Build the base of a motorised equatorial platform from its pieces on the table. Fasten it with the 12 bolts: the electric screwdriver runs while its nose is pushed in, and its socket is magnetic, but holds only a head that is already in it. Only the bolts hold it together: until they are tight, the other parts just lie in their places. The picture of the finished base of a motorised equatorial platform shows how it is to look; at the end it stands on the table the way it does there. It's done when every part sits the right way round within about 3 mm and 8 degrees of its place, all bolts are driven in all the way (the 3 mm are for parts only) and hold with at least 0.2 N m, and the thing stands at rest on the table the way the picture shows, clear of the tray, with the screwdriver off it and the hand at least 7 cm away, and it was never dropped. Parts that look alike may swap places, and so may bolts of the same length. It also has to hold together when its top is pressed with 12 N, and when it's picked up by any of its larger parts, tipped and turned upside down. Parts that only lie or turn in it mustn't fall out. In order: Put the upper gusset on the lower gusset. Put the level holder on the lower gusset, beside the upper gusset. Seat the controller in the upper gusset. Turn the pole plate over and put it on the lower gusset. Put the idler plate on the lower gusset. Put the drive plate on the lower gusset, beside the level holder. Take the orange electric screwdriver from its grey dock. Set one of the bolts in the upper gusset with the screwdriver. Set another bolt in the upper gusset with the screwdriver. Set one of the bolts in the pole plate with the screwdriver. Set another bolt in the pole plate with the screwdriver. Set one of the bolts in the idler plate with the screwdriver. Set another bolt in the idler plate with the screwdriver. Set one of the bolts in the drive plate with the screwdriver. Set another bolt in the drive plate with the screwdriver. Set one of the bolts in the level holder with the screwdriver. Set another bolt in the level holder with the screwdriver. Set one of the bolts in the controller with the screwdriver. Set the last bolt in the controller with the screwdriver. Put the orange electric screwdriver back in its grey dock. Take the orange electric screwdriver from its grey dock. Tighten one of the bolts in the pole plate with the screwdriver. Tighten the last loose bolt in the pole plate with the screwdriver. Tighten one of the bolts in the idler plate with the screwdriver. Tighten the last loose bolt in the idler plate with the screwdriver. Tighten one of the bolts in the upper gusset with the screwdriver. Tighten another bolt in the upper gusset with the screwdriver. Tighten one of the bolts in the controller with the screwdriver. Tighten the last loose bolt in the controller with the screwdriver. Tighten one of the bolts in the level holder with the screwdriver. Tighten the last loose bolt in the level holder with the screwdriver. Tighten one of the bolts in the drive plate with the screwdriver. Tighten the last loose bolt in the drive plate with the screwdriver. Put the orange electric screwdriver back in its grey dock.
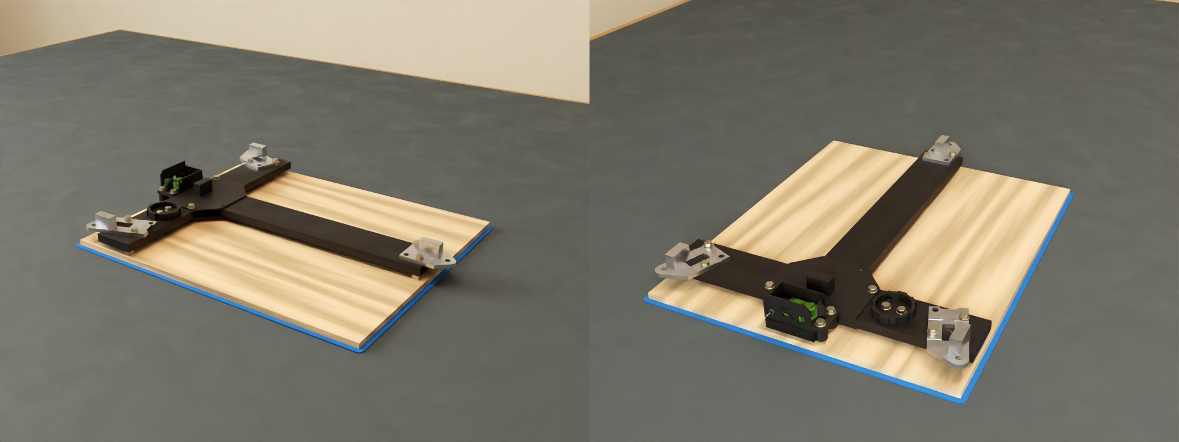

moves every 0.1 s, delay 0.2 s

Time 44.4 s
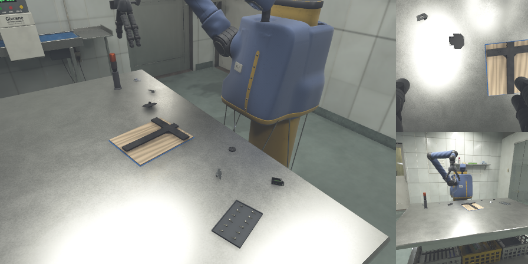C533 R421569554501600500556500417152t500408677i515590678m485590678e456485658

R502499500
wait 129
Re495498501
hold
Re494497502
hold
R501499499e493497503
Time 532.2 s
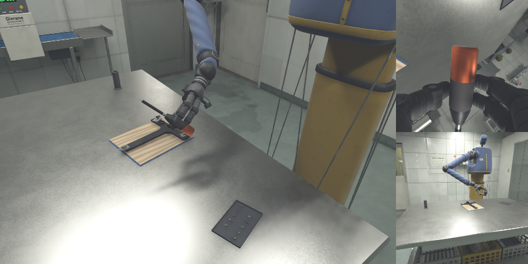C533 R481619457458542420537427443027t500473676i515524677m485523678e497529622

R488491536475518472500
R489491536474517471500e511488520
R488492535474515471500
R488492534473514472500
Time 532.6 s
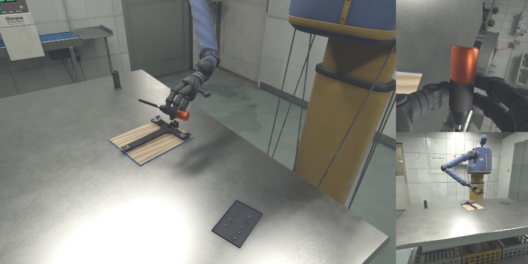C533 R476616471452533419492406466027t500473676i515523677m485523678e502526630

R488493535473514472500
R487493536472513471500
R487492535471511472500e507491512
R487493536470510472500
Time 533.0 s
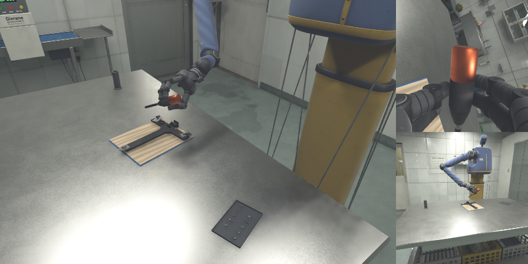C533 R470613487446523419447416511027t500473676i515523677m485523678e506521638

R486494537471509473500
R489498534473507474500
R492502529477506478500
R494507522483505484500
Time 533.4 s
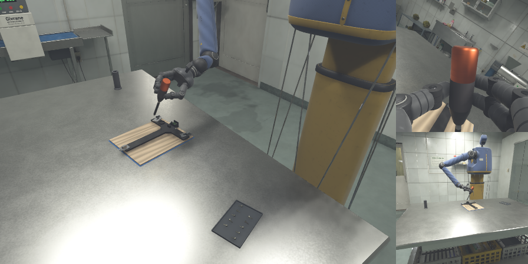C533 R463610503442512419423459549027t500473676i515523677m485523678e510517643

R496510514488503490500
R498511507493502495500
R500511503497501498500e500510494
R501507501
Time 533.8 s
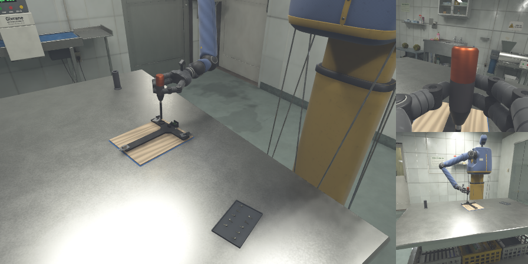C533 R459614514439505421421496561027t500474676i515523677m485523678e513521644

R500504500
hold
hold
hold
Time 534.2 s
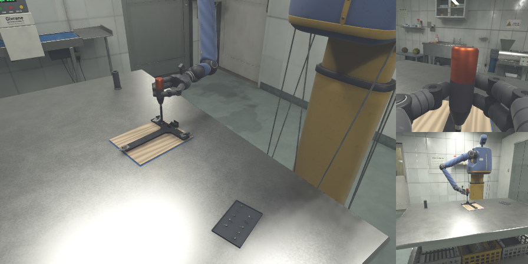C533 R459617515439504421421498561027t500474676i515523677m485523678e513523642

hold
hold
hold
hold
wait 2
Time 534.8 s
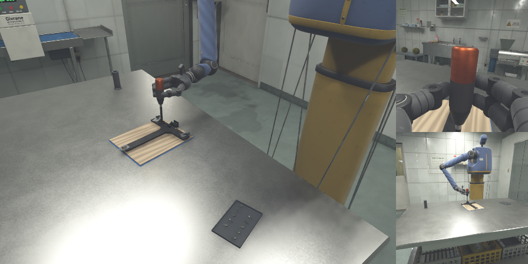C533 R459617515439504421421498561027t500474676i515523677m485523678e513523642

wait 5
R502498500
R502499502
R502500503
R502501503
R502501501
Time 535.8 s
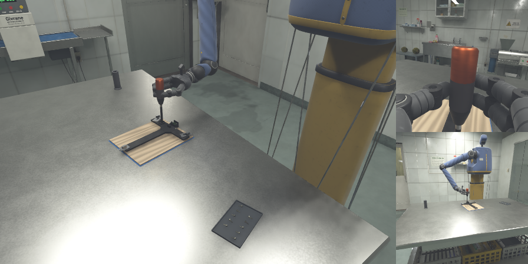C533 R459618515439504421421498561027t500474676i515523677m485523678e513523643

R501500500
R501500499
R501500499
R501500499
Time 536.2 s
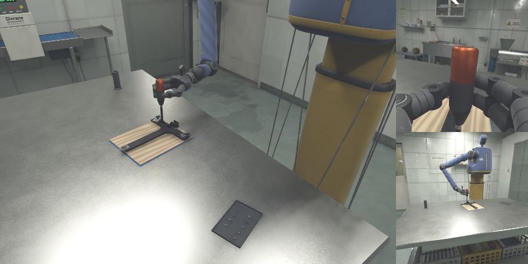C533 R459619516439504421421498561027t500474676i515523677m485523678e513523642

R501500500
R502500500
R502500500
R502500500
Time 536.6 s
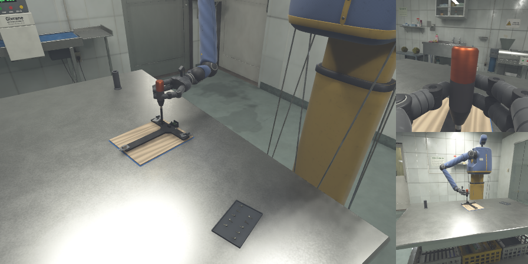C533 R459620516439504421421498561027t500474676i515523677m485523678e514524642

R501501500
R501501500
hold
R502500500
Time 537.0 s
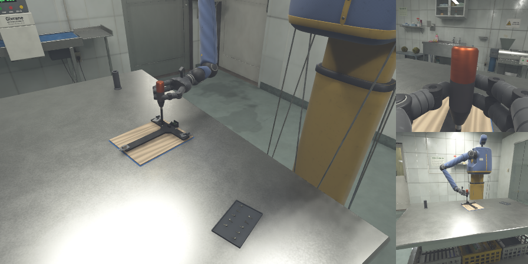C533 R459621516439504421421498561027t500474676i515523677m485523678e514525642

hold
R501498500
hold
hold
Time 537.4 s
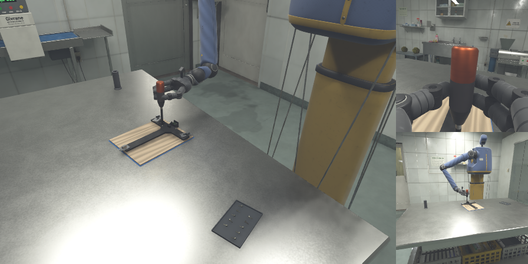C533 R459621516439504421421498561027t500474676i515523677m485523678e514525642

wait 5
R501500499
R501501499
R502502500
hold
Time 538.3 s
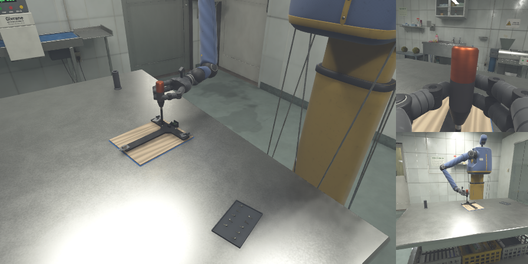C533 R459621516439504421421498561027t500474676i515523677m485523678e514525642

R502501500
hold
hold
R502501499
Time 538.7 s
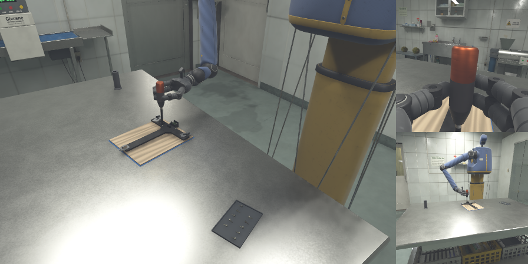C533 R459622516439504421421498561027t500474676i515523677m485523678e514526641

hold
R502501500
hold
hold
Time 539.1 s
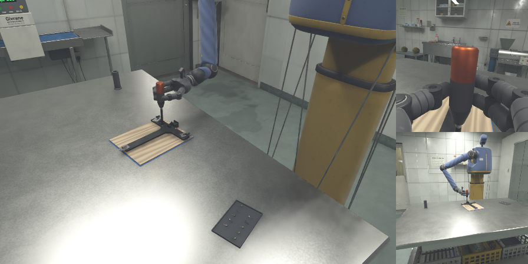C533 R459622516439504421421498561027t500474676i515523677m485523678e514526641

hold
R502501499
hold
hold
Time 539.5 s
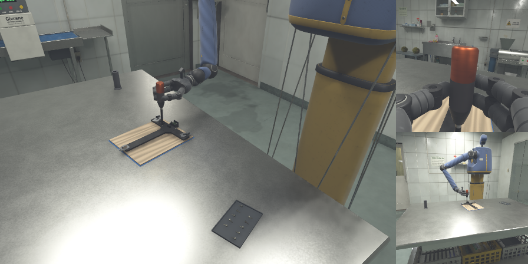C533 R459622516439504421421498561027t500474676i515524677m485523678e514526641

hold
hold
Re534513519
R502500500
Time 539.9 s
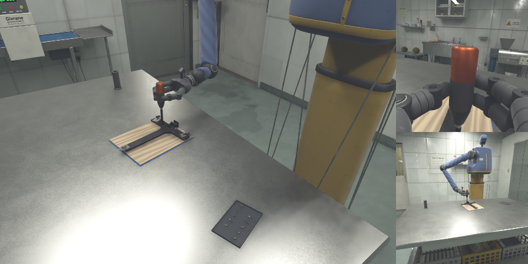C533 R459622516439504421421498561027t500474676i515523677m485523678e514526641

R503498502
R502494502
R501490499
R500487496
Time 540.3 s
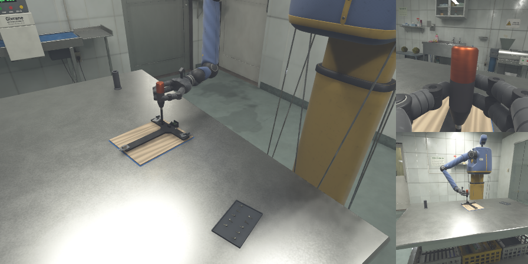C533 R459621516439504421421498561027t500474676i515523677m485523678e522529646

R501487495
R503491496
hold
hold
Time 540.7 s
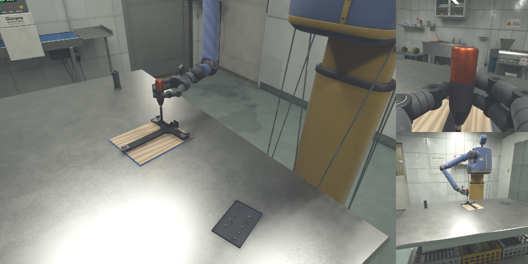C533 R459618514439504421421498561027t500474676i515523677m485523678e521526647

R501497500
hold
hold
hold
hold
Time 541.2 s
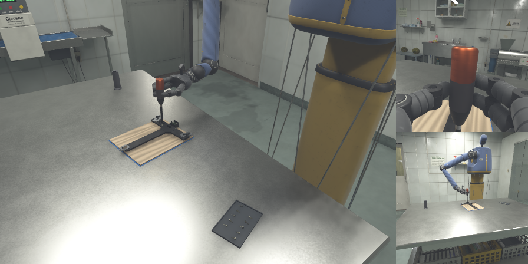C533 R459617514439504421421498561027t500474676i515523677m485523678e521526647

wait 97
Ri500486496
hold
hold
Rt500520492
hold
hold
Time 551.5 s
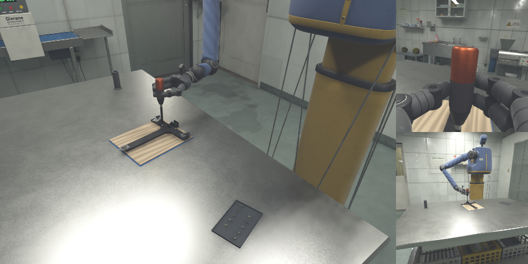C533 R459617514439504421421498561027t500474676i515524678m485523678e521526647

Ri500485495
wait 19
Rt500519493
hold
hold
hold
hold
hold
hold
hold
hold
hold
hold
hold
hold
R502497499
R502494498
R504491496501500500500
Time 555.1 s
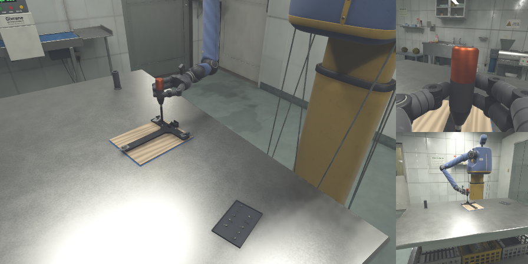C533 R459617514439504421421498561027t500474676i515524678m485523678e521526647

R506490490502499501500
R510490483504499502500
R516491474506498502500
R520494467507497503500
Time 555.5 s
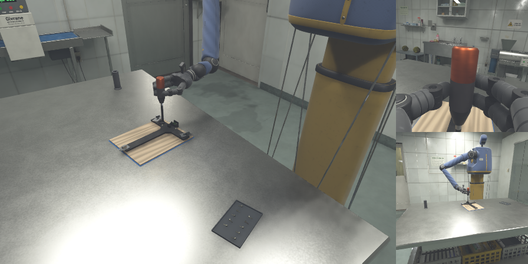C533 R462614510439506421421495561027t500474676i515524678m485523678e521525647

R523497461508497504500
R526500458509497504500e497516488
R528501457509497504500
R528500458509496504500
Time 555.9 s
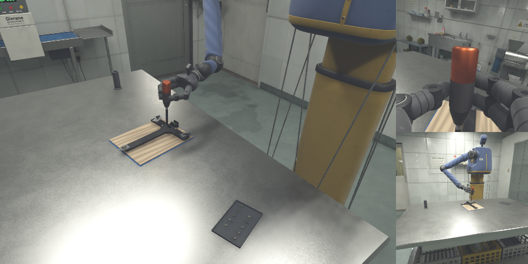C533 R469613496441511420419485557027t500474676i515524678m485523678e520528645

R529501458509495504500e497519485
R527501459508496504500
R526502458508496504500
R526502457509495504500e497521478
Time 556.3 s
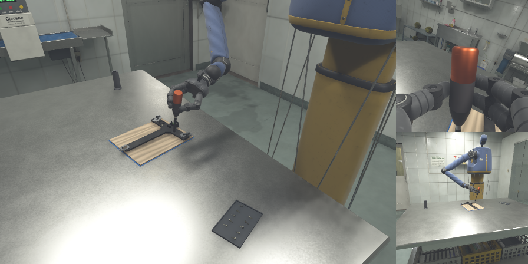C533 R482615475445519419418471549027t500474676i515524678m485523678e520541636

R526503457509495505500
R526503458508495505500
R527502459508495504500e498523474
R528502459508494504500
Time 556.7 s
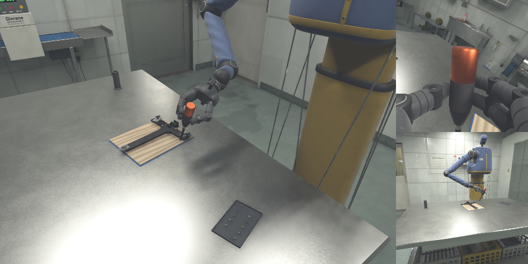C533 R493617456449526418417460539027t500474676i515524678m485523678e520553625

R527503459508494504500m500484495
R527504459508494504500e499522469
R526503458507494504500
R525504458507494504500e498520466
